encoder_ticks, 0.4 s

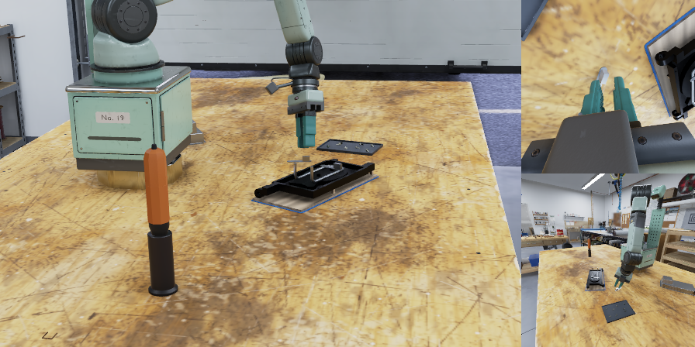R joints -40 56 0 107 -36 33 33, 367 176 46, 7 -36 -93, 63 -71 32, 18. Camera 637 -1728 570, -19 94 -30, 98 19 -2
1597,2687,2043,3265,1641,2425,2418,18

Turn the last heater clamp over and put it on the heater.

1669,2651,2061,3319,1704,2309,2470,18
